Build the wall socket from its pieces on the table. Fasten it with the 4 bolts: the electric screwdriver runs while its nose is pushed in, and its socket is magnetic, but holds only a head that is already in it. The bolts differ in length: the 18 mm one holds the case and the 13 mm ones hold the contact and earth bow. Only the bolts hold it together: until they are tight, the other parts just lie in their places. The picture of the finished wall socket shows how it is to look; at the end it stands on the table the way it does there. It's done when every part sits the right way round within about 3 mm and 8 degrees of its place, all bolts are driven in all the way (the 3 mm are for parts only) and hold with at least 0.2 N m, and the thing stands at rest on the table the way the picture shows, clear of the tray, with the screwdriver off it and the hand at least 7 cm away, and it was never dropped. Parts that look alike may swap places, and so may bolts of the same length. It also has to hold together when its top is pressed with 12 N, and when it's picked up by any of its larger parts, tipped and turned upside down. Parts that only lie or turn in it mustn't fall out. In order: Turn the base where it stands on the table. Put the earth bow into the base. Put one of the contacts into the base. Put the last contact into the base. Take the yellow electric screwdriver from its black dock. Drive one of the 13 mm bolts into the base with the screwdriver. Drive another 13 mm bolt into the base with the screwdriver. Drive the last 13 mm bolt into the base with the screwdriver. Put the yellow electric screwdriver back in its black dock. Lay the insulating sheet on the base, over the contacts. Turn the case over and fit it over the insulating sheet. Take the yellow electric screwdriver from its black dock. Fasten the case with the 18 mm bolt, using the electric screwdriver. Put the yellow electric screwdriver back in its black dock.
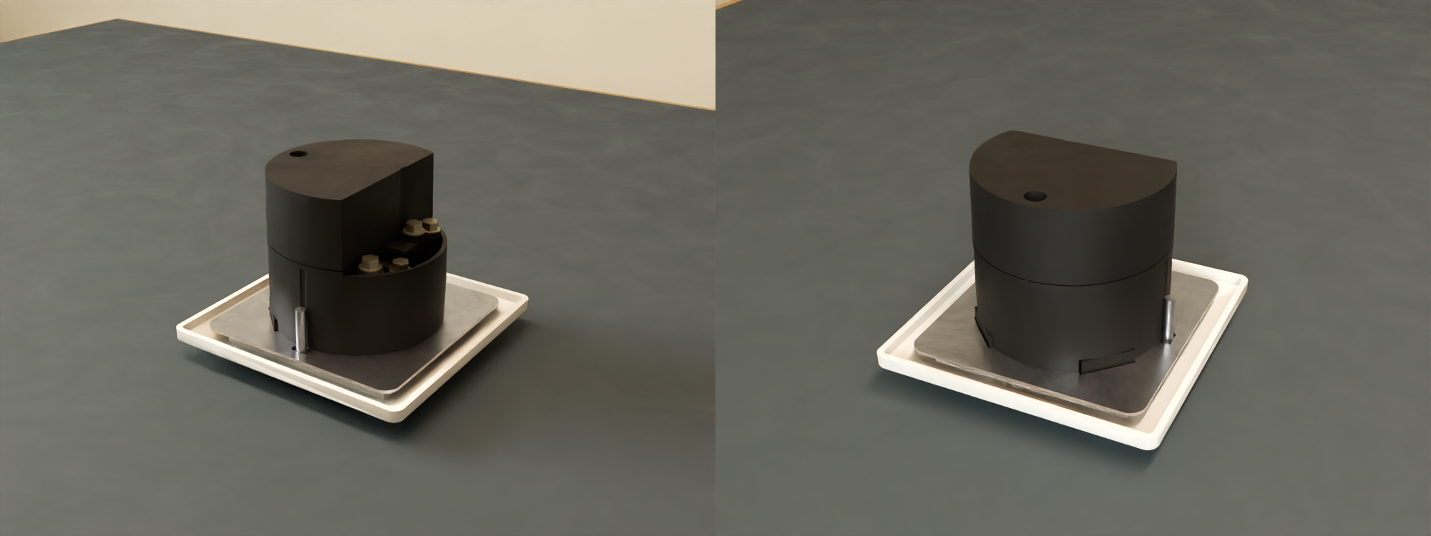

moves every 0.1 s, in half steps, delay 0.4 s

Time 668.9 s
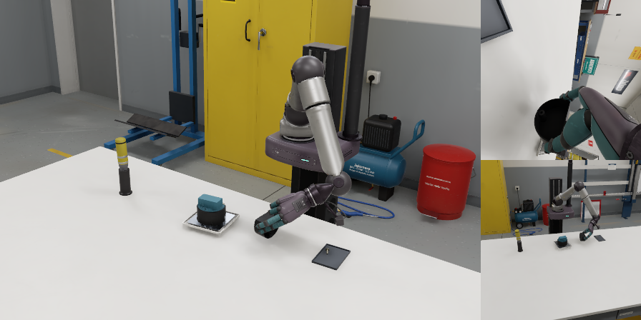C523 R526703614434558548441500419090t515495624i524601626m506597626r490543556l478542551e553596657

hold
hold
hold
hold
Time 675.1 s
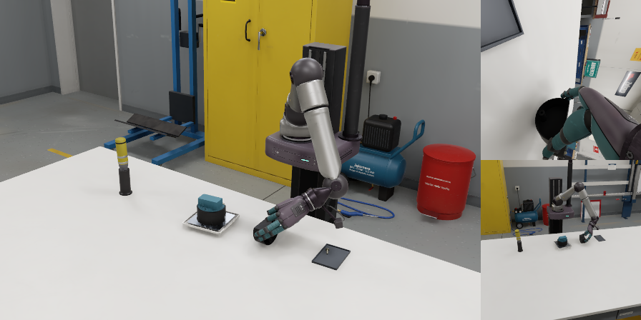C523 R526707613435563544444499417096t515487623i523606624m507606626r490540566l479539559e552598656

Rt501499499
Rt500497499
Rt500496499
Rt500499500
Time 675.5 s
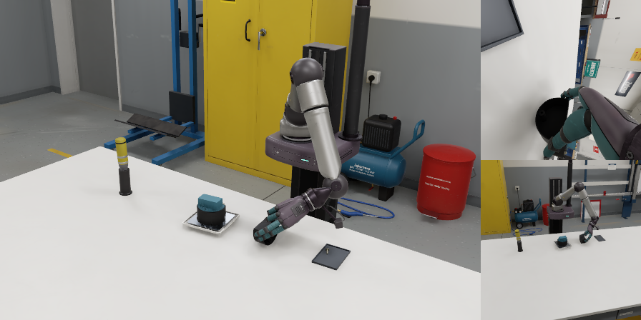C523 R526707613435563544444499417096t514488622i523606624m507606626r490540566l479539559e552598656

Rt501502502
hold
hold
hold
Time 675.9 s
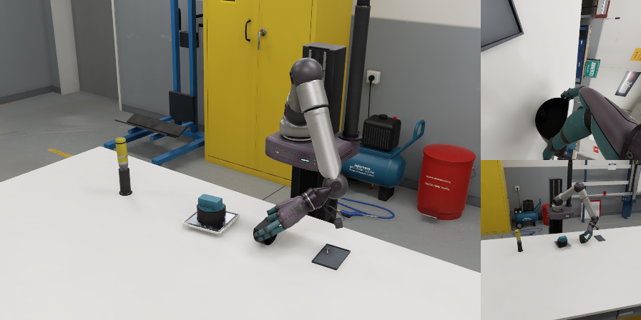C523 R526708613435563544444499417096t514485621i523606624m507606626r490540566l479539559e552598656

hold
R501498501
R503496500
R510490496
